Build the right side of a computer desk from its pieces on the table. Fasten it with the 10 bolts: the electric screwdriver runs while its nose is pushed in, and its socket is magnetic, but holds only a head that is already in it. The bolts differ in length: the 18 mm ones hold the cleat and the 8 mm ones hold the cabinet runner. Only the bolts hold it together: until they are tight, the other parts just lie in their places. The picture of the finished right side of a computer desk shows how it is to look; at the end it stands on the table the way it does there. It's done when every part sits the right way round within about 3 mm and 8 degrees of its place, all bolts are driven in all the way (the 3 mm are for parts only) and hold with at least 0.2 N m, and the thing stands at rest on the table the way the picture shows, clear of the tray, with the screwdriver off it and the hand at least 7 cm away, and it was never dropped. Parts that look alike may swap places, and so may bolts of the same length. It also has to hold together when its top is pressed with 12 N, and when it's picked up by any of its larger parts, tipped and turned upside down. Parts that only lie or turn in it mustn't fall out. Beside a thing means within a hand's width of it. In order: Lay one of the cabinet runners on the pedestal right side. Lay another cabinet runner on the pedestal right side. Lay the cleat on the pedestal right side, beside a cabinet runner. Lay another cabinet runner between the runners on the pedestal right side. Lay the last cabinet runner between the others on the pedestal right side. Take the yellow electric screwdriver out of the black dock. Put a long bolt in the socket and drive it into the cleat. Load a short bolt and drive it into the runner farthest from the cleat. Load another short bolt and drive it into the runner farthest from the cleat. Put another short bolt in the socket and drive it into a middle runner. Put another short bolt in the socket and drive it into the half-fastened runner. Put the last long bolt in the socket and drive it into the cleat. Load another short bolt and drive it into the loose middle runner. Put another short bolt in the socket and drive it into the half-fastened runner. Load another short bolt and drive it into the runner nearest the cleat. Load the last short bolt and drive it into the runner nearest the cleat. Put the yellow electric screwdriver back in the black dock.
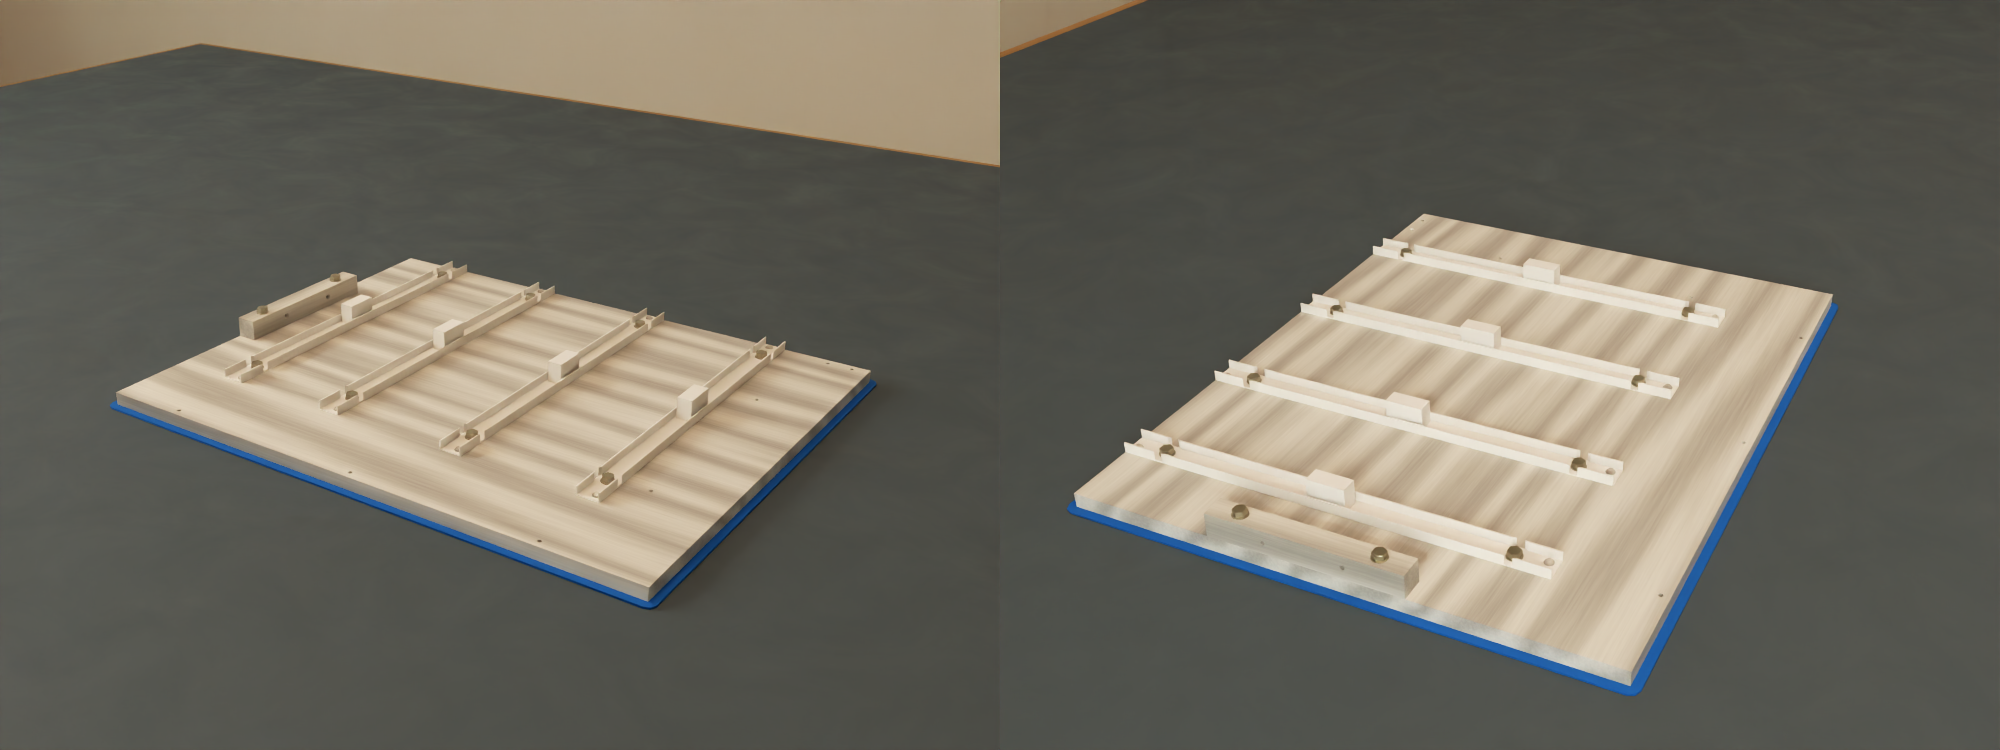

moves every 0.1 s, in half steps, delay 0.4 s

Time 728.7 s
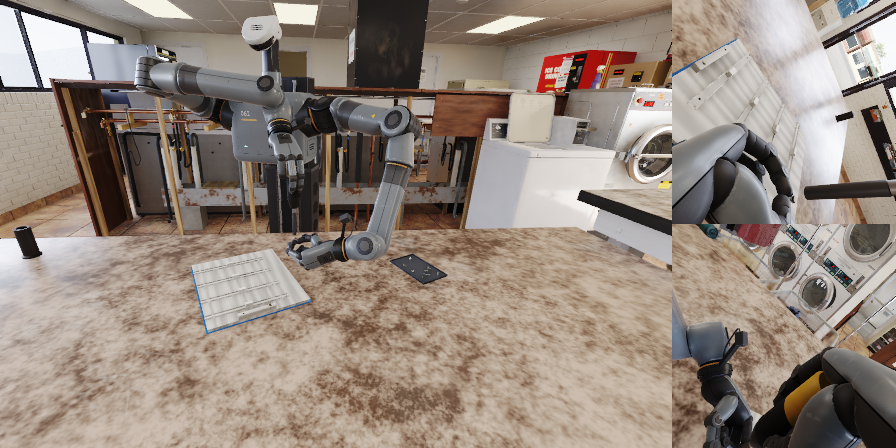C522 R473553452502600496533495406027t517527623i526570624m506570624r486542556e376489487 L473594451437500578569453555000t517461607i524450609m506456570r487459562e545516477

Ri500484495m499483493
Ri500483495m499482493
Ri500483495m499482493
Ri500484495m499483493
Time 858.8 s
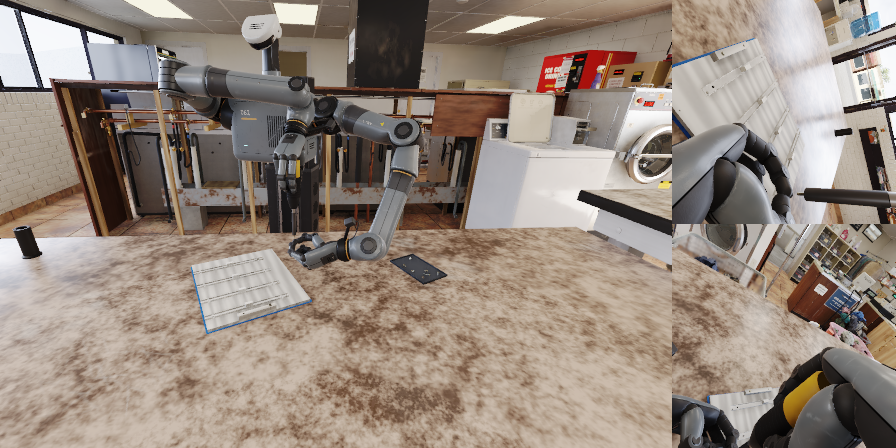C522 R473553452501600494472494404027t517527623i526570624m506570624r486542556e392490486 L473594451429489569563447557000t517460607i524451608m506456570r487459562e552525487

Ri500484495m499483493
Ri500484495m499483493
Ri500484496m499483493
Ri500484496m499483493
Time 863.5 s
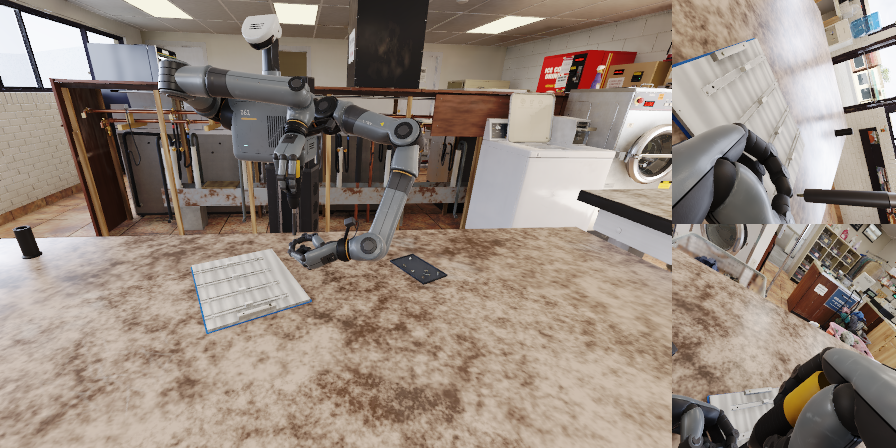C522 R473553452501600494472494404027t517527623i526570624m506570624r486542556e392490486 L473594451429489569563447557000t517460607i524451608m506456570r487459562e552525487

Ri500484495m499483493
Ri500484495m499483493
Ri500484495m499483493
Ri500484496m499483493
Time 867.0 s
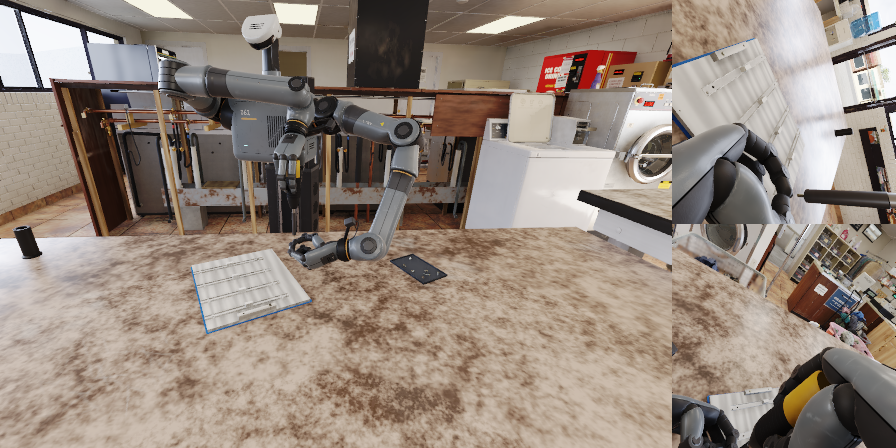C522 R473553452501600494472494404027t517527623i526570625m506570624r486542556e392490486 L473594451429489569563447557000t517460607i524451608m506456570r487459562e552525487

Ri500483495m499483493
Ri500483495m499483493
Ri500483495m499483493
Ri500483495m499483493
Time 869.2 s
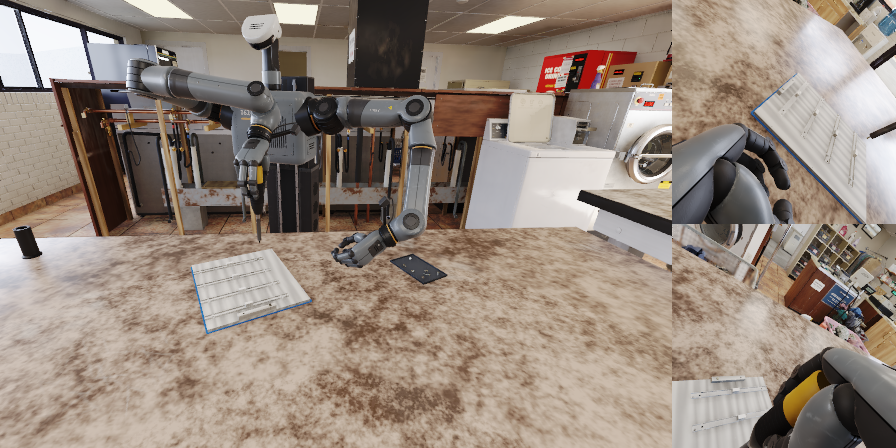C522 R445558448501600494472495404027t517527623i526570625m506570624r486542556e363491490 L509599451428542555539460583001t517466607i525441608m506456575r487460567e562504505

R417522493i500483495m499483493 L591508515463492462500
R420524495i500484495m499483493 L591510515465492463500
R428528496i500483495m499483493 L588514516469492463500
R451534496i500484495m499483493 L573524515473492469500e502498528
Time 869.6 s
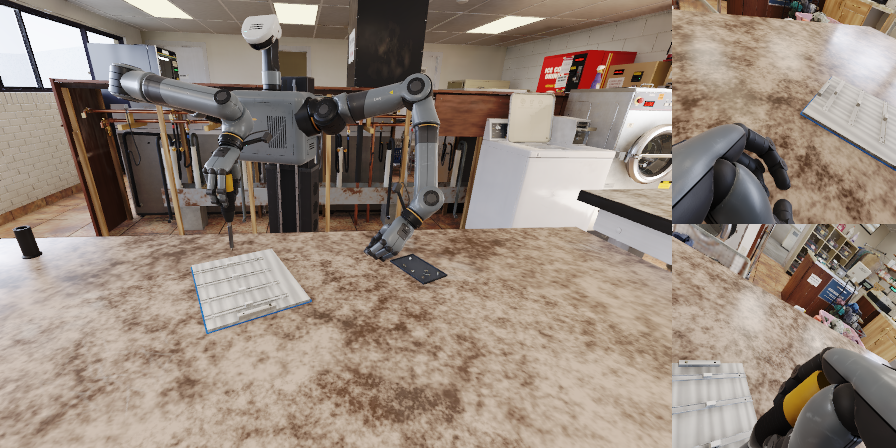C522 R426563447501600495471496404027t517527623i526570625m506570624r486542556e347493498 L531600454441574533524477594001t517466607i525441608m506456575r487460567e562490515

R472538498502500501500i500484495m499483493 L556536514478494476500
R490534497i500484495m499483493 L530540506489498486500
R497526496500500500500i500484496m499483493 L511536501
R499514497i500484496m499483493 L501522498
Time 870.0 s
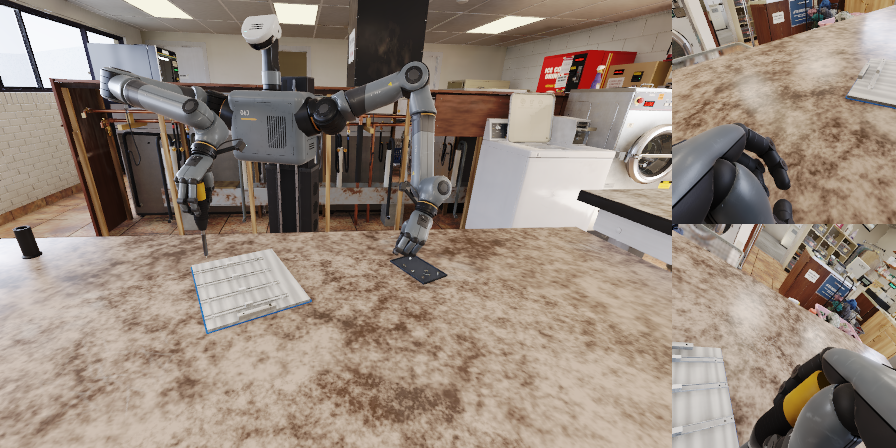C522 R409569446501600495471496404027t517527623i526570624m506570624r486542556e337496506 L551604457463593509514496599001t517466607i525441608m506456575r487460567e561485522

R500502500i500484496m499483493
Rt504533486i500483495m499483493
Ri500483495m499483493
Ri500483495m499483493
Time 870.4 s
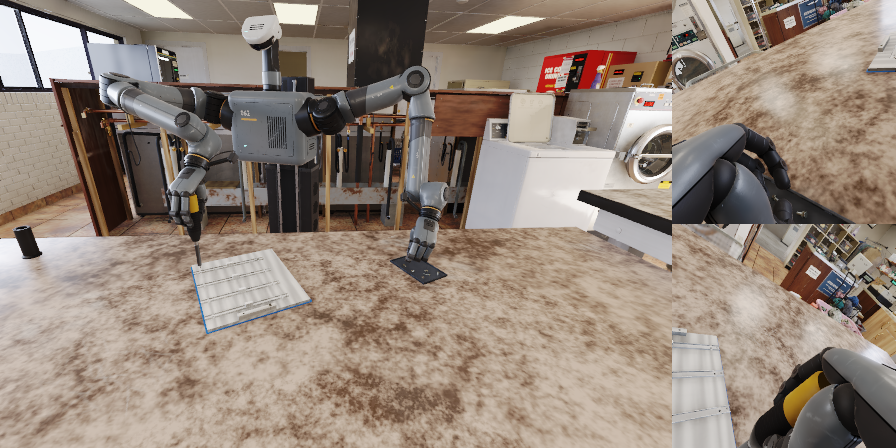C522 R407577445500600496472496404027t517527623i526571624m506570624r486542556e336499506 L557612458471596502512502599001t517466607i525441608m506456575r487460567e562489519

Ri500483496m499483493
Ri500483496m499483493
Ri500483495m499483493
Ri500483495m499483493
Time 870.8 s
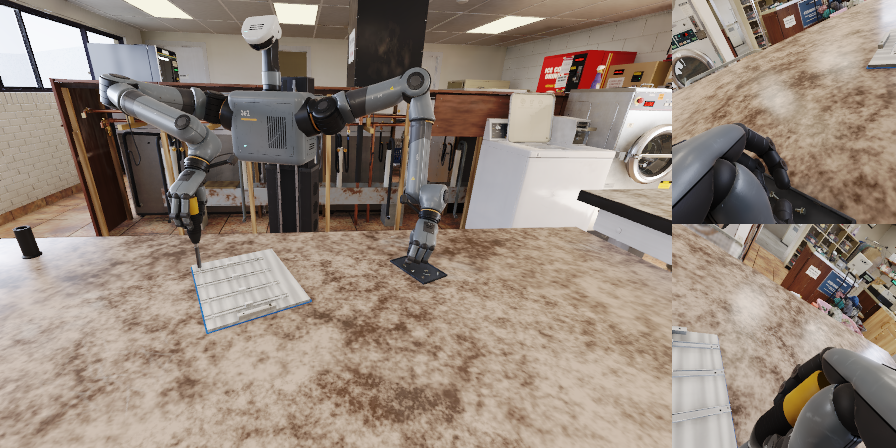C522 R407577445501600496472496404027t517527623i526571624m506570624r486542556e337499506 L557612458471596502512502599001t517466607i525441608m506456575r487460567e562489519

Ri500483495m499483493
Ri500483495m499483493
Ri500483495m499483493
Ri500483495m499483493
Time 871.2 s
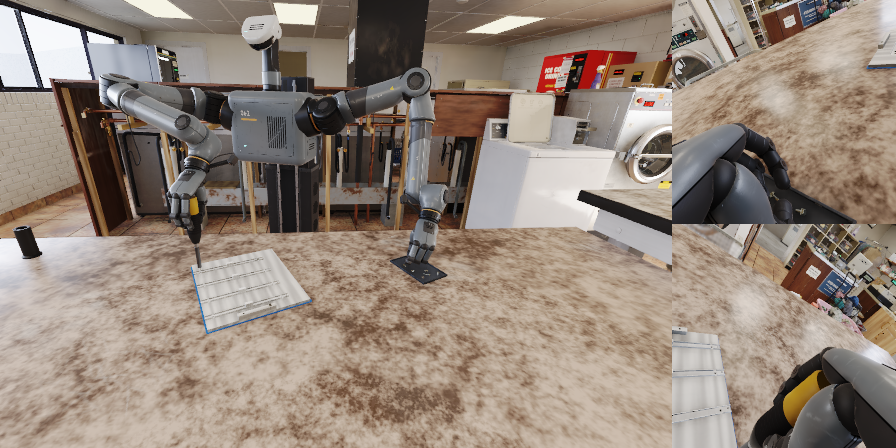C522 R407577445501600496472496404027t517527623i526570625m506570624r486542556e337499506 L557612458471596502512502599001t517466607i525441608m506456575r487460567e562489519

Ri500483495m499483493
Ri500483495m499483493
Ri500483495m499483493
Ri500483495m499483493
Ri500483495m499483493
Ri500483495m499483493
Ri500483495m499483493
Rt503533486i500483495m499483493
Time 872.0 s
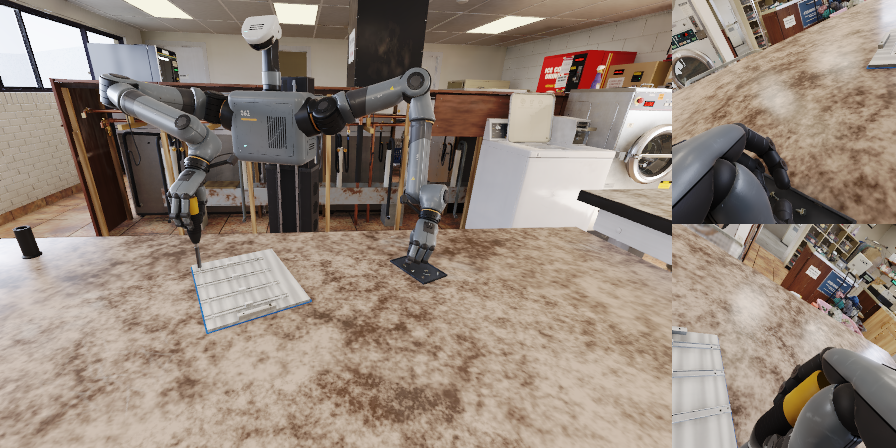C522 R407577445501600496472496404027t517527623i526570625m506570624r486542556e337499506 L557612458471596502512502599001t517466607i525441608m506456575r487460567e562489519

Ri500483495m499483493
Ri500483495m499483493
Ri500484495m499483493
Rt505533486i500484495m499483493
Ri500484495m499483493
Ri500484496m499483493
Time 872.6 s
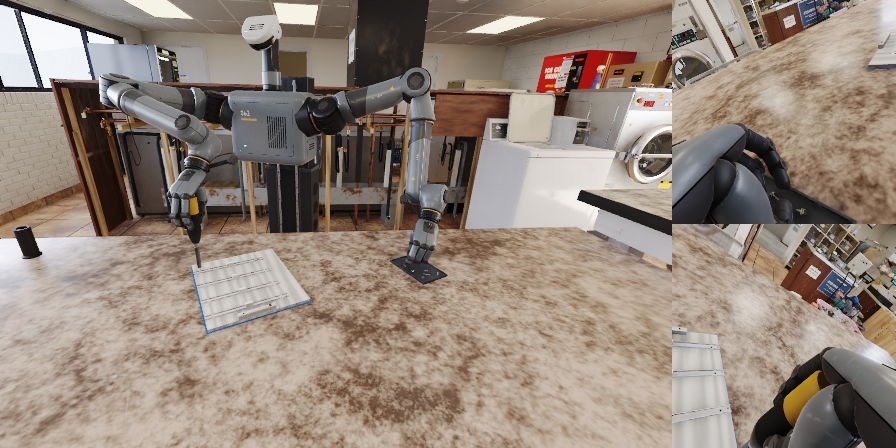C522 R407577445501600496472496404027t516527623i526570624m506570624r486542556e337499506 L557612458471596502512502599001t517466607i525441608m506456575r487460567e562489519

Ri500484496m499483493
Ri500484496m499483493
Ri500483495m499483493
Ri500483495m499483493
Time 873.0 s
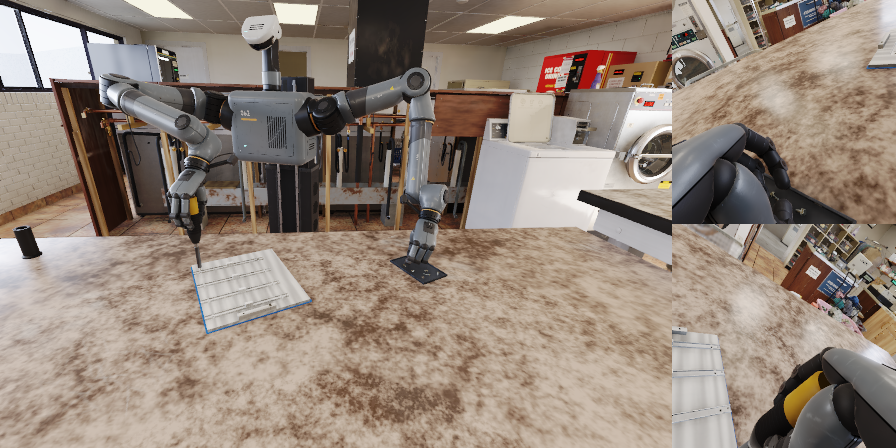C522 R407577445501600496472496404027t517527623i526570624m506570624r486542556e337499506 L557612458471596502512502599001t517466607i525441608m506456575r487460567e562489519

Ri500483495m499483493
Ri500483495m499483493
Ri500483495m499483493
Ri500483495m499483493
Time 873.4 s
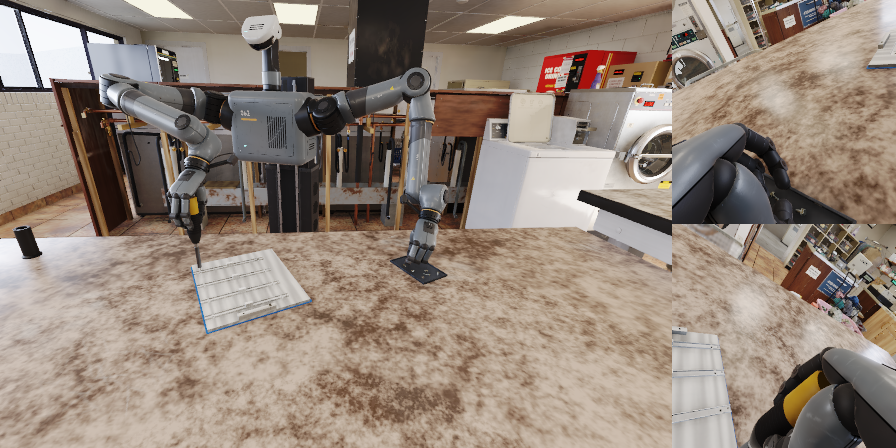C522 R407577445501600496472496404027t517527623i526570624m506570624r486542556e337499506 L557612458471596502512502599001t517466607i525441608m506456575r487460567e562489519

Ri500483495m499483493
Ri500483495m499483493
Ri500483495m499483493
Ri500483495m499483493
Ri500483495m499483493
Ri500483495m499483493
Ri500483495m499483493
Ri500483495m499483493
Ri500483495m499483493
Ri500483495m499483493
Ri500483495m499483493
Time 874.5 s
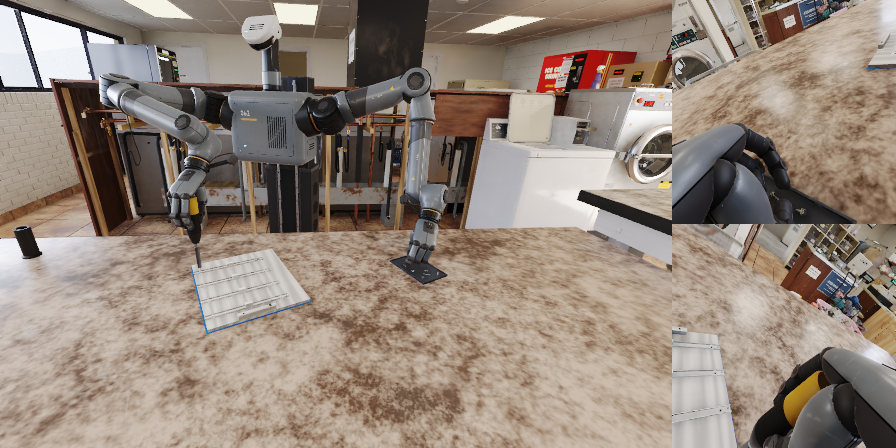C522 R407577445501600496472496404027t517527623i526570624m506570624r486542556e337499506 L557612458471596502512502599001t517466607i525441608m506456575r487460567e562489519

Ri500483495m499483493
Ri500483495m499483493
Ri500483495m499483493
Ri500483495m499483493
Ri500483496m499483493
Ri500483496m499483493
Ri500483495m499483493
Ri500483495m499483493
R499498502i500483495m499483493
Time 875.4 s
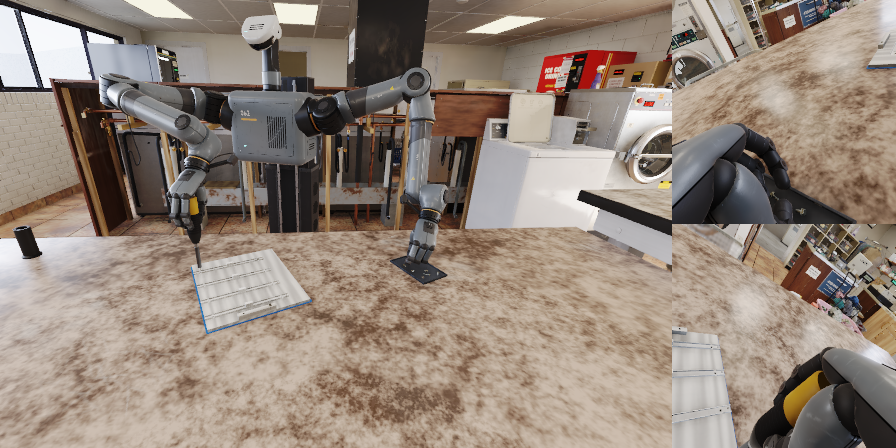C522 R407577445501600496472496404027t517527623i526570624m506570624r486542556e337499506 L557612458471596502512502599001t517466607i525441608m506456575r487460567e562489519

R499502502i500484495m499483493
R497504501i500484495m499483493
R499504502i500483495m499483493
R500504500i500483495m499483493
R500504500i500483496m499483493
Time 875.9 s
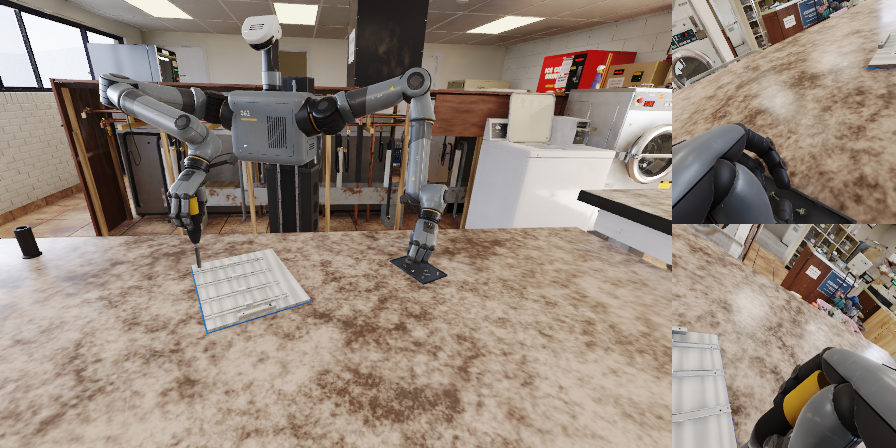C522 R407577445501600496472496404027t517527623i526570625m506570624r486542556e337499506 L557612458471596502512502599001t517466607i525441608m506456575r487460567e562489519

R498504499i500484496m499483493
R499504502i500483495m499483493
R499504502i500483495m499483493
R500506500i500483495m499483493
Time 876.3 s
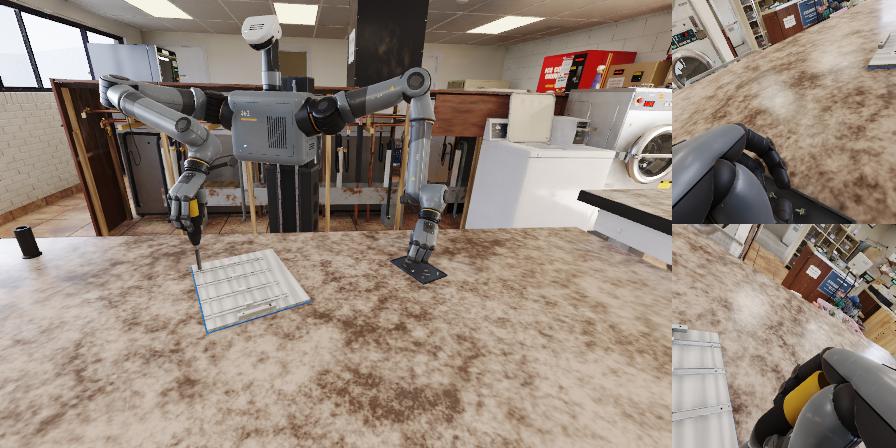C522 R406579445501600496472496404027t517527623i526570624m506570624r486542556e337500506 L557612458471596502512502599001t517466607i525441608m506456575r487460567e562489519

R500498500i500483495m499483493
Ri500483495m499483493
Ri500483495m499483493
Ri500483495m499483493
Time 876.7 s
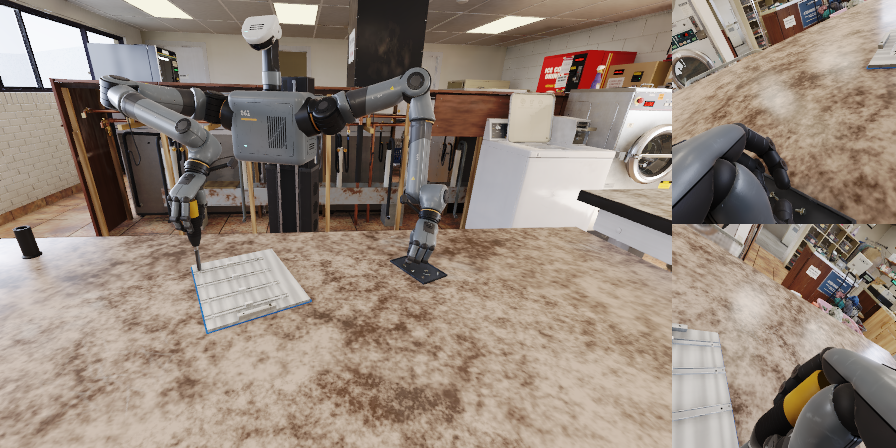C522 R406579445501600496472496404027t517527623i526570624m506570624r486542556e337500506 L557612458471596502512502599001t517466607i525441608m506456575r487460567e562489519

Ri500483495m499483493
Ri500483495m499483493
Ri500483495m499483493
Ri500483495m499483493
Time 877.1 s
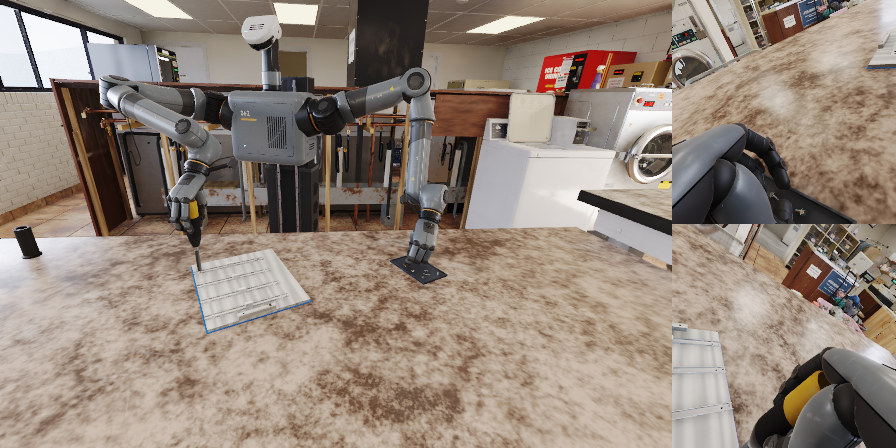C522 R406580445501600496472496404027t517527623i526570624m506570624r486542556e337500506 L557612458471596502512502599001t517466607i525441608m506456575r487460567e562489519

Ri500483495m499483493
Ri500483495m499483493
Ri500483495m499483493
Ri500483495m499483493
Ri500483495m499483493
Ri500483495m499483493
Ri500483495m499483493
Ri500483495m499483493
Ri500483495m499483493
Ri500483495m499483493
Ri500483495m499483493
Ri500483495m499483493
Ri500483495m499483493
Ri500483495m499483493
Ri500483495m499483493
Ri500483495m499483493
Ri500483495m499483493
Ri500483495m499483493
Ri500483495m499483493
Ri500483495m499483493
Ri500483495m499483493
Ri500483495m499483493
Ri500483495m499483493
Ri500483495m499483493
Ri500483495m499483493
Ri500483495m499483493
Ri500483495m499483493
Ri500483495m499483493
Ri500483495m499483493
Ri500483495m499483493
Ri500483495m499483493
Ri500483495m499483493
R499496502t505533486i500483495m499483493
R499494502i500483495m499483493
R500494500i500483495m499483493
R503494499i500483495m499483493
Ri500483495m499483493
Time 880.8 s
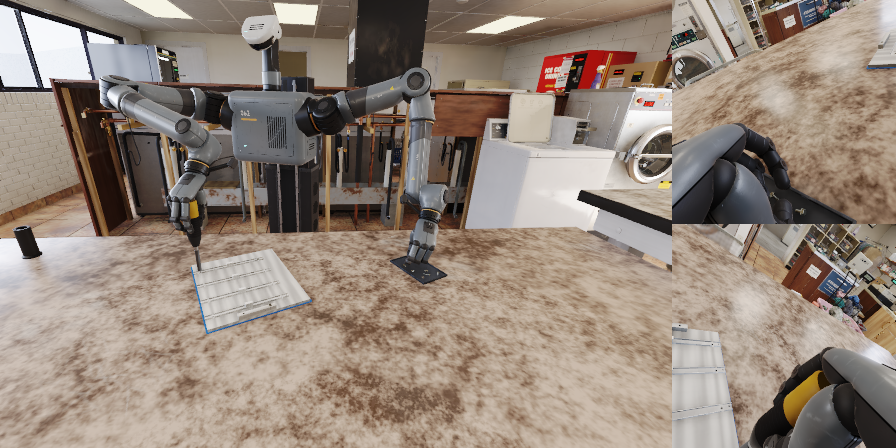C522 R406579445501600496472496404027t517527623i526570624m506570624r486542556e337500506 L557612458471596502512502599001t517466607i525441608m506456575r487460567e562489519

R500498500i500483495m499483493
R499500502i500483495m499483493
R501502503i500483495m499483493
R501502503i500483495m499483493
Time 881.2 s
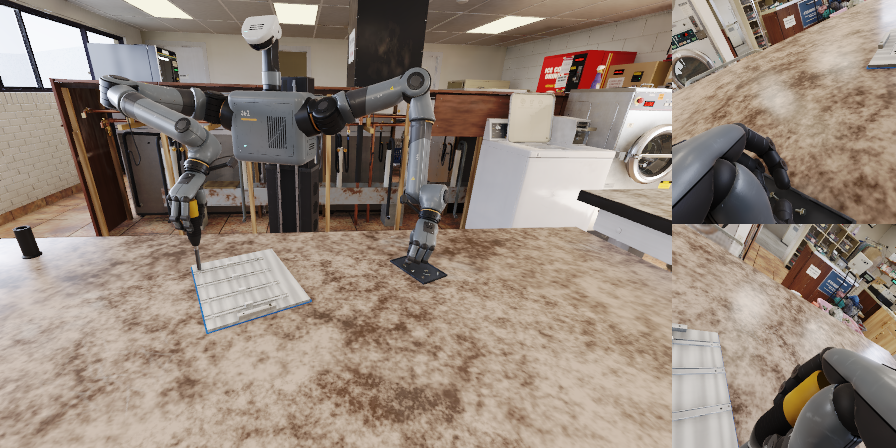C522 R407579445501600496472496404027t517527623i526570624m506570624r486542556e337500506 L557612458471596502512502599001t517466607i525441608m506456575r487460567e562489519

R500502500i500483495m499483493
R500502500i500483495m499483493
Ri500483495m499483493
R501500503i500483495m499483493
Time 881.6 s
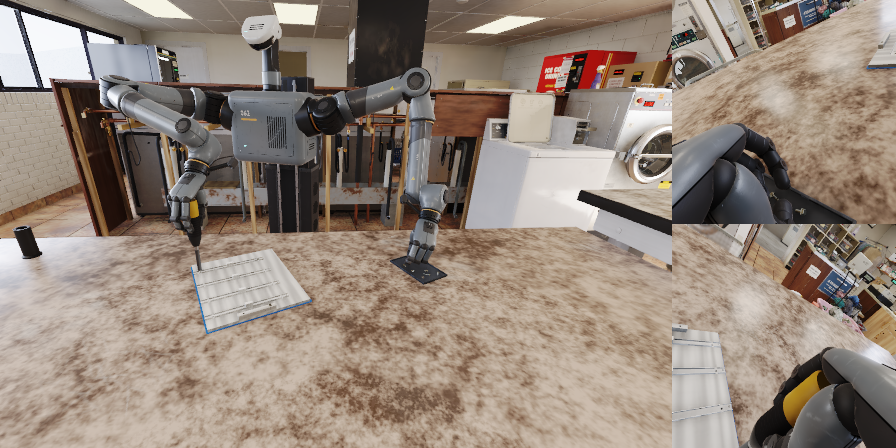C522 R407579445501600496472496404027t518527623i526570624m506570624r486542556e337500505 L557612458471596502512502599001t517466607i525441608m506456575r487460567e562489519

R501500503t504533486i500483495m499483493
R500502500i500483495m499483493
R500502500i500483495m499483493
R499502502i500483495m499483493
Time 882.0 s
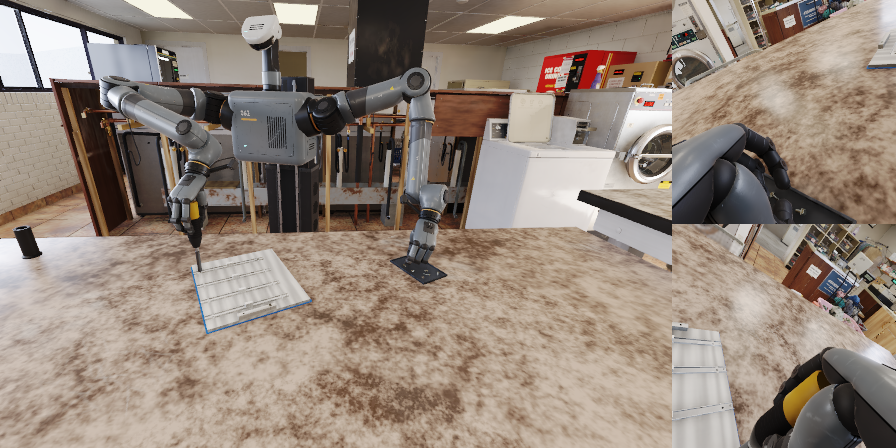C522 R407580445501600496472496404027t518527623i526570624m506570624r486542556e337500505 L557612458471596502512502599001t517466607i525441608m506456575r487460567e562489519

R500498500i500483495m499483493
Ri500483495m499483493
Ri500483495m499483493
Ri500483495m499483493
Ri500483495m499483493
